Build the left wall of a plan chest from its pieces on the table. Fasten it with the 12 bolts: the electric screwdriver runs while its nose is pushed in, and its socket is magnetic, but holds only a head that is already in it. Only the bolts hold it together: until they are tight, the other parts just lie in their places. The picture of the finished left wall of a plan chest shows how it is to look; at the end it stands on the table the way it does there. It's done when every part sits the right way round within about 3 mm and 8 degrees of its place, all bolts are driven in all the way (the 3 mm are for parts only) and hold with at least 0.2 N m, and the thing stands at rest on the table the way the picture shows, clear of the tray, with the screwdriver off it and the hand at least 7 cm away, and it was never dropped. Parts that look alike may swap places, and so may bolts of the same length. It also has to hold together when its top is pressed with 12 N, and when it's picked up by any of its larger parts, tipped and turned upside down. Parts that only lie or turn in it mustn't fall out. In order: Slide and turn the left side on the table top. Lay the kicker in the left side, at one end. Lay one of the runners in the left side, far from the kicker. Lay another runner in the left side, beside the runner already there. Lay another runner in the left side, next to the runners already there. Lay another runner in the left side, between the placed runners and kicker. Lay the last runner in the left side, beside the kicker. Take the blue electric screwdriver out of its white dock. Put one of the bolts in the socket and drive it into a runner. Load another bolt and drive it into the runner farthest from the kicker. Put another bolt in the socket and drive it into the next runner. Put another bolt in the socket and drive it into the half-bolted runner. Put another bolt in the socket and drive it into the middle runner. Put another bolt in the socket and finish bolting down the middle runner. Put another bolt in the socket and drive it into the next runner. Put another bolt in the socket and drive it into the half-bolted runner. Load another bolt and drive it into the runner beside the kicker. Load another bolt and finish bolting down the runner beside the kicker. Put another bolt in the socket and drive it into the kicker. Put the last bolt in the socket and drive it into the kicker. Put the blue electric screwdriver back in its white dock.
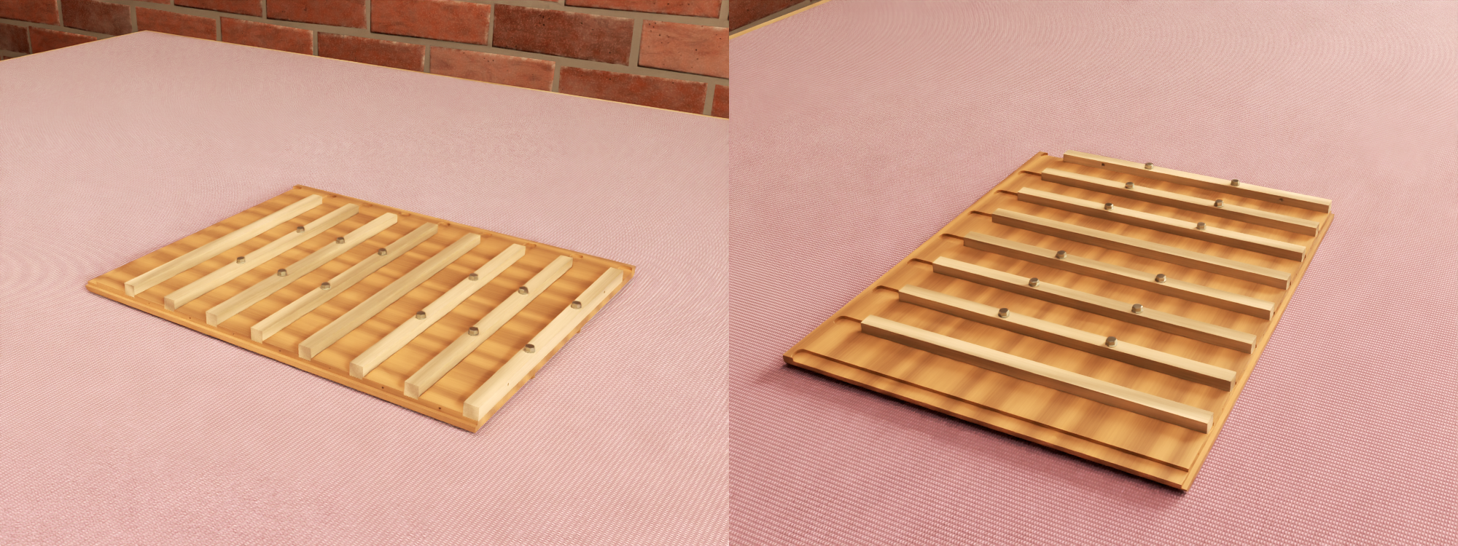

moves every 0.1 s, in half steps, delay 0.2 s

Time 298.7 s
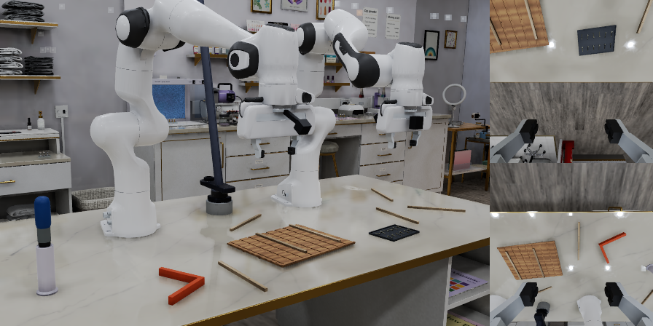C510 R519549539500600501416500446080e433472620 L616553612500600500584500555080e571469719

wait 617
R500502503500500500460 L501502501500500500472
R502510511500500500460 L504508513
R504522526500498500460 L510516529
R507540547500498500460 L521530554500502500500
R511556566500496500460 L530544575
R514566579500496500472 L534552585500502500500
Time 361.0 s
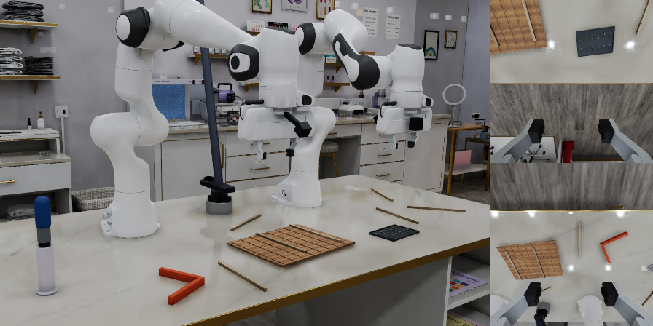C510 R519551541500600501416500445064e433471620 L617554615500600500584500555057e571468720

R514570582500496500500 L531556585
R512570583500496500500 L531558588500502500500
R511574584500496500500 L531558588500504500500
R510574583500496500500 L529558587
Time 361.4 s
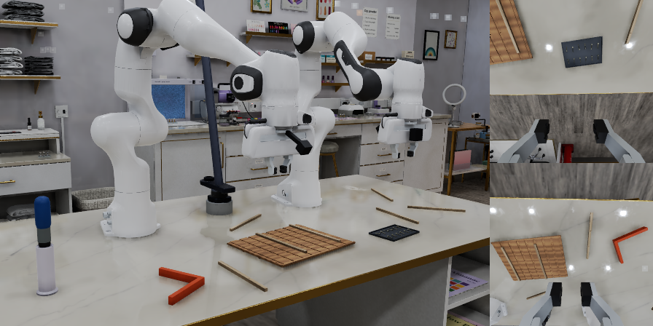C510 R522564556499600501418500443022e433470624 L623565631500600500585500553052e569466727

R511574581500496500500 L532558587500502500500
R512572583499494499500 L532558590500502500500
R511570584 L533556591
R508570584500496500500 L535556587501502499500
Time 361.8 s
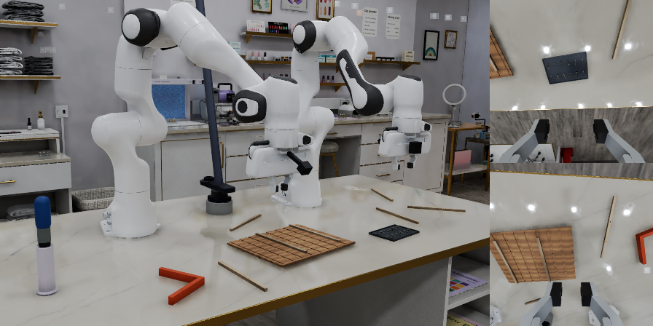C510 R524579573499600501419500441022e435470626 L630577650499600500586500551052e569466731

R508574584500496500500 L536554586501502499500
R510574583501494499500 L535554587500502500500
R511572581 L535554590500502500500
R512568573500496500500 L532554590501502499500
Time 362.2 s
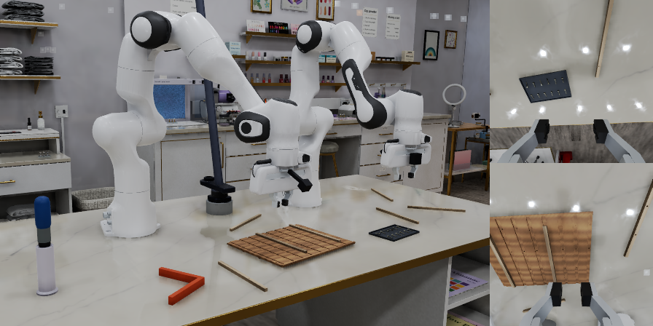C510 R526594591499600500421499439022e440472626 L637589668500600500587500549052e571466733

R509566564500496500500 L531554588501502499500
R507558544 L529552589500502500500
R504550529 L529554592500502500500
R502536511 L529554589501502499500
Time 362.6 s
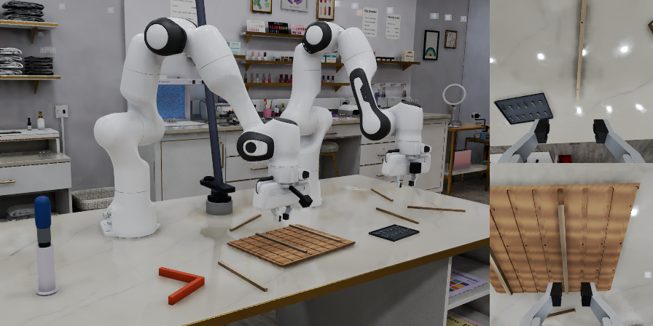C510 R528607605499600500423499437022e449477625 L643598684500600500588500548052e577467732

R500522506500498500500 L528554579501502499500
R500510500 L522542558
L515530535
L508516515
